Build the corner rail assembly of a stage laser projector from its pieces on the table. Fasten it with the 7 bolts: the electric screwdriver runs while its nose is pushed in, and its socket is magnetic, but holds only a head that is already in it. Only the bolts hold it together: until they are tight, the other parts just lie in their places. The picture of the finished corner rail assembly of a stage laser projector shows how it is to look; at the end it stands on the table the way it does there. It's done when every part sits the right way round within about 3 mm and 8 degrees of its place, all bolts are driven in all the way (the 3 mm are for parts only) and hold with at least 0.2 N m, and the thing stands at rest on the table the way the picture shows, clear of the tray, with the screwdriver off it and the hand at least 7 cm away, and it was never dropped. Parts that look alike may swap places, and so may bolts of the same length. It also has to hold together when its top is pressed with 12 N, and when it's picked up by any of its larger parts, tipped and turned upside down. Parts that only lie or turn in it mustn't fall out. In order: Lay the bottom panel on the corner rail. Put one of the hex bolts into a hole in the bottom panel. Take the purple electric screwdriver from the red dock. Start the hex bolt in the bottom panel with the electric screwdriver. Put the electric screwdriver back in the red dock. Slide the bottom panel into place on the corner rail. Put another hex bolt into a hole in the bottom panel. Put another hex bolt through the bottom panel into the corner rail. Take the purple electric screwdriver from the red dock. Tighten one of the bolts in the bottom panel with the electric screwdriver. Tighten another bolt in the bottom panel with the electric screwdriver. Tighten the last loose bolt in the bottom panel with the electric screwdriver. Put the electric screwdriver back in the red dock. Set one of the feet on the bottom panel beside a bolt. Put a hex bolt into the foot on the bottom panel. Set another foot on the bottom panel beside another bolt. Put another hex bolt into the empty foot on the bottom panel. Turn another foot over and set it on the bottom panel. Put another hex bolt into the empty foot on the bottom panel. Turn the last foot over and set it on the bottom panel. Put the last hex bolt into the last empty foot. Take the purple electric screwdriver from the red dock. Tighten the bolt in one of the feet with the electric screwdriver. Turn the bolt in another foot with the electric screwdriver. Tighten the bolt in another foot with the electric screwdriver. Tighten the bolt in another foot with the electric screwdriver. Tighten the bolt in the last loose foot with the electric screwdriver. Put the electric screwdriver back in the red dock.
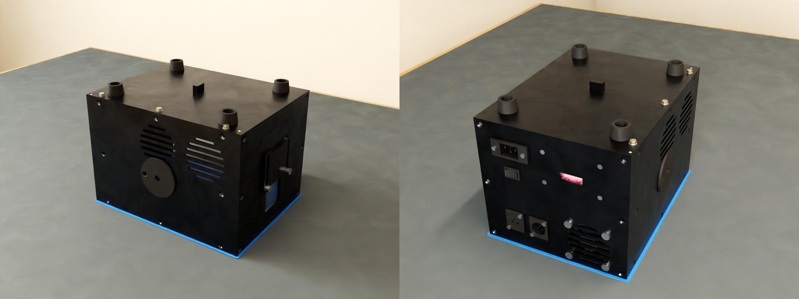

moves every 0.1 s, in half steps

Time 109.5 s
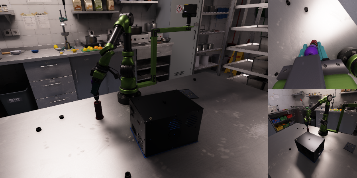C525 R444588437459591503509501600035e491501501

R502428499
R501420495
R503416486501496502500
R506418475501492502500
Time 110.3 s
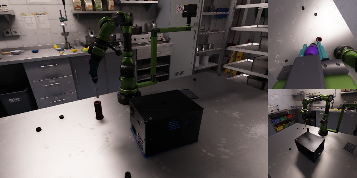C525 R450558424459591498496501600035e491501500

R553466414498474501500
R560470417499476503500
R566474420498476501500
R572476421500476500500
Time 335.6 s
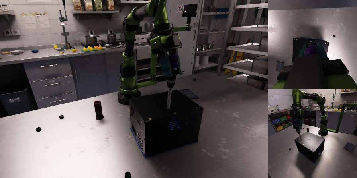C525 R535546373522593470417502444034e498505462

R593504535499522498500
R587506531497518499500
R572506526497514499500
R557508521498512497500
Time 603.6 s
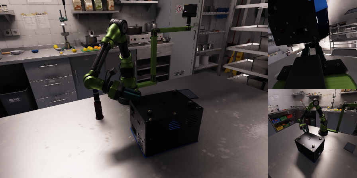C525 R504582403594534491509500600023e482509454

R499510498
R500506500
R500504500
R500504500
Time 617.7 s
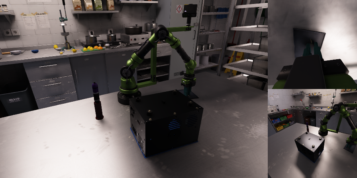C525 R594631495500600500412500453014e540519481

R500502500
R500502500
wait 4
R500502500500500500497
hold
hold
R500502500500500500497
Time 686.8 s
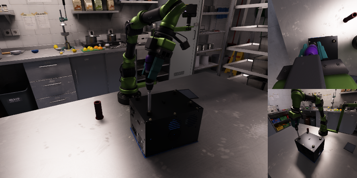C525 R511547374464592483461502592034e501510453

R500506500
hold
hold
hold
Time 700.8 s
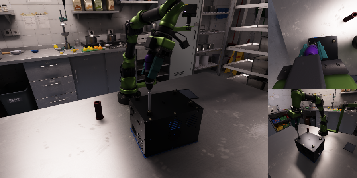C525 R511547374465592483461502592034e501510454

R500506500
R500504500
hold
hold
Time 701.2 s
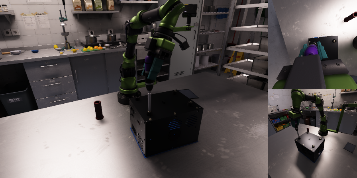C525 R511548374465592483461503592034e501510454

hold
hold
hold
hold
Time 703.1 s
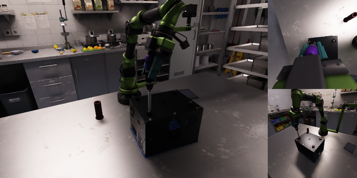C525 R511547374465592483461502592034e501510454

R500504500
R500504500
hold
R500502500
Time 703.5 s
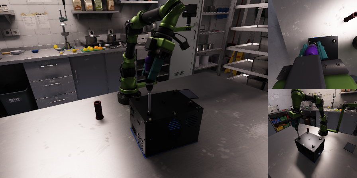C525 R511548374465592483461502592034e501510454

hold
hold
hold
hold
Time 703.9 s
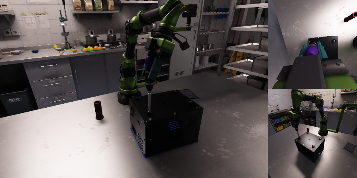C525 R511548374464592483461502592034e501510454

hold
hold
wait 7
R500500500
R498496501
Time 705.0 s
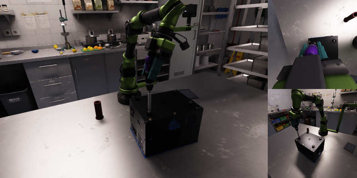C525 R511548374465592483461502592034e501510454

R498494501
R500492500
hold
R500498500
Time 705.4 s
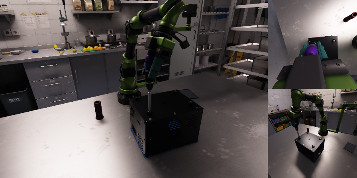C525 R511547375465592483461502592034e501510454

R498502501
R500504500
R500504500
R500504500
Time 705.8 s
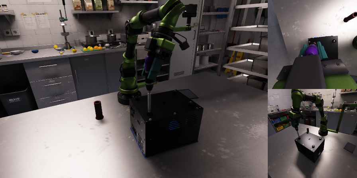C525 R511548375465592483461502592034e501510454

hold
hold
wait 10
R501502502
hold
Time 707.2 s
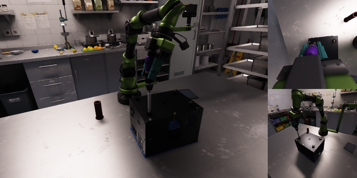C525 R511548375465592483461503592034e501509454

R500500500
R500496500
R500494500
R500492500
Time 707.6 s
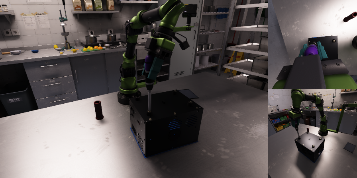C525 R511547375465592483461502592034e501510454

R500496500
R500500500
R500504500
R500504500
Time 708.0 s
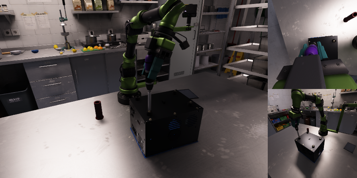C525 R511547375465592483461502592034e501510454

R500504500
hold
hold
hold
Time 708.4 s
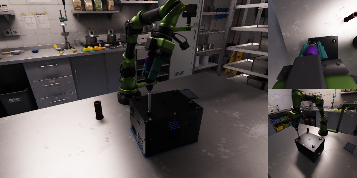C525 R511548375465592483461503592034e501509454

hold
hold
hold
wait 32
R500498500
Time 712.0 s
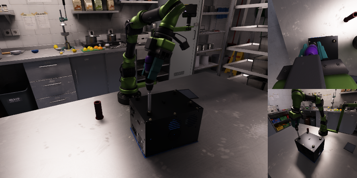C525 R511548375464592483461502592034e501509454

R500496500
R498490501
R500484504
R501484509
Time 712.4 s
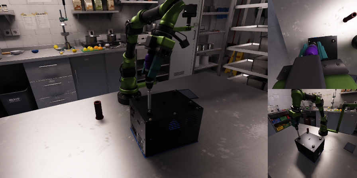C525 R511546375465592483461502592034e501510454

R502486515
R503490520
R503492524
R503496520502500499500
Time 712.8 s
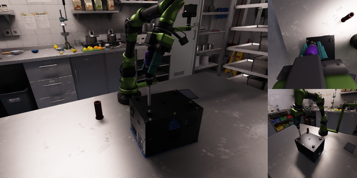C525 R512544380465592483461502592034e500508457

R502498515
hold
R502498503
R501498502
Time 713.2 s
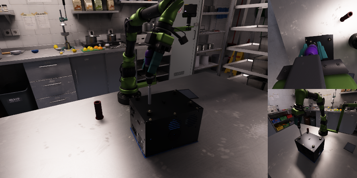C525 R512544381465592484461502592034e500507459

hold
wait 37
R501500497
R499500494
R497502483
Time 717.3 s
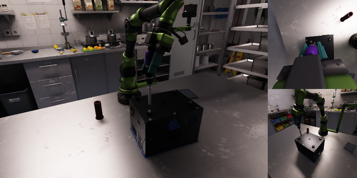C525 R512544380465592484461502592034e500507458

R496504474
R497508472
R497508476
R498510485
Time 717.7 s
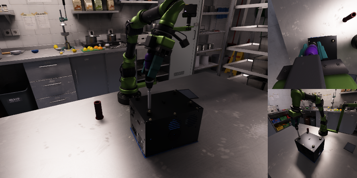C525 R511546375465592484461502592034e501510454

R499508494
R500508500
R501506502
R500504500
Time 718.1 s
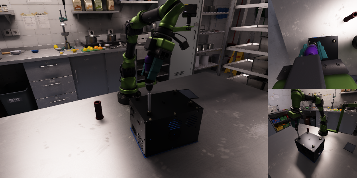C525 R511548374465592483461502592034e501510453

hold
hold
hold
hold
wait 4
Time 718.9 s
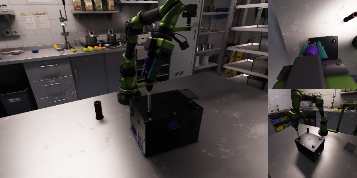C525 R511548374465592483461502592034e501510453

hold
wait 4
R500500500
R500498500
R500494500
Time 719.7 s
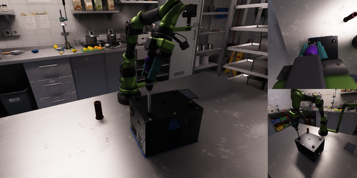C525 R511548374465592484461502592034e501510453

R500492500
hold
R498498501
R498502501
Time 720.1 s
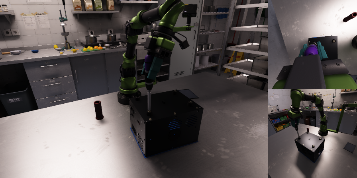C525 R511547374465592484461502592034e501510453

R500504500
R500504500
R500502500
R500502500
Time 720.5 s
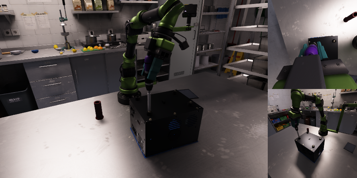C525 R511548374465592483461502592034e501510454

hold
hold
hold
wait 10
R500498500
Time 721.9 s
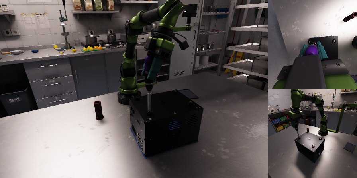C525 R511548374465592483461502592034e501510454

R500494500
R500492500
hold
hold
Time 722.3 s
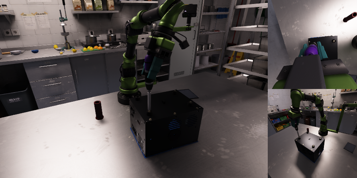C525 R511547374465592484461501592034e501510453

R500500500
R500504500
R500504500
R500502500
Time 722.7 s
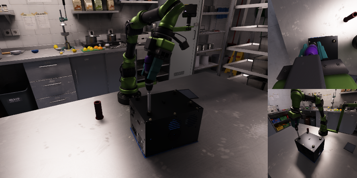C525 R511548374465592484461502592034e501510453

R500502500
hold
hold
hold
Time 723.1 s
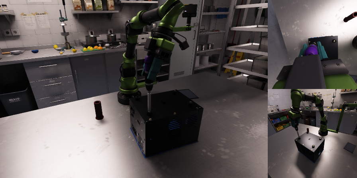C525 R511548374465592483461502592034e501510454

hold
hold
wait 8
R500498500
R500496500
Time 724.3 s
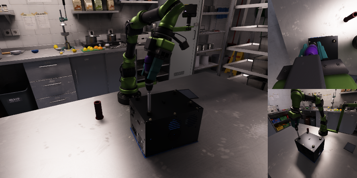C525 R511548374465592483461502592034e501510453

R500494500
R498492501
hold
R500500500
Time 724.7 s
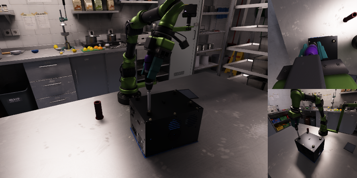C525 R511547374465592484461502592034e501510453

R500504500
R500504500
R500502500
hold
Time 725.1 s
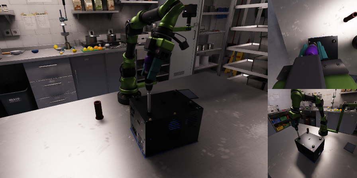C525 R511548374465592483461502592034e501510454

hold
R500502500
hold
hold
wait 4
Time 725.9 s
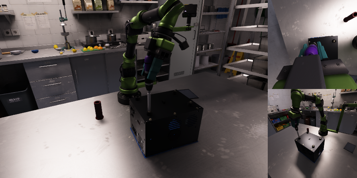C525 R511548374465592483461502592034e501510454

hold
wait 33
R500500500
R500498500
R501494502
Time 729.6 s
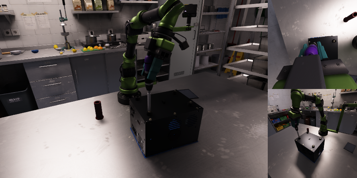C525 R511548374465592484461502592034e501510454

R501488502
R501484506
R500484512
R501486518498500501500
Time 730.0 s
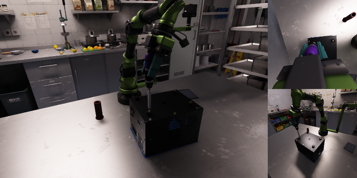C525 R511545376465592484461502592034e501509454

R504490521
R505494523
R503496520
R503498512
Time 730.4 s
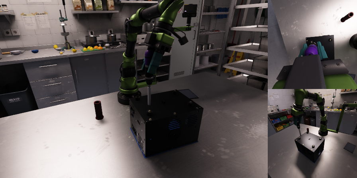C525 R511544380465592483461502592034e500507459

R501498506
hold
hold
hold
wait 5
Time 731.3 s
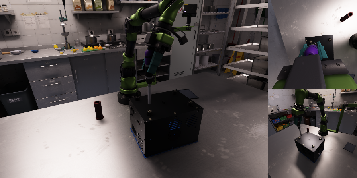C525 R512544381465592483461502592034e500507459

R500500500498500501500
hold
R501498502
hold
hold
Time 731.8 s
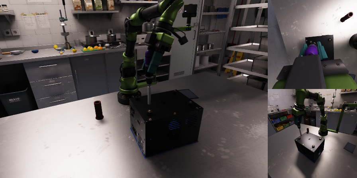C525 R512544381464592483461503592034e500507460

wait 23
R500500496
R499502491
R497504480
R498504473
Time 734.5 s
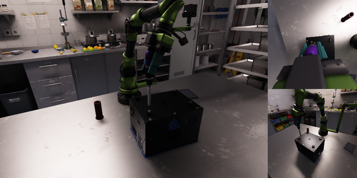C525 R512545379464592483461503592034e501508458

R498508473
R497508480
R498508489
R500508496
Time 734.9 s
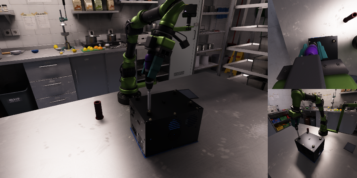C525 R511546375464592483461503592034e502510454

R502508499
R501506502
hold
R500502500
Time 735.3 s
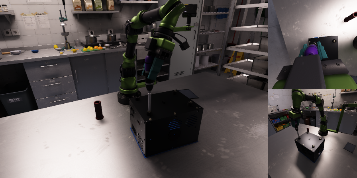C525 R511548374464592482461503592034e501509454

hold
hold
hold
hold
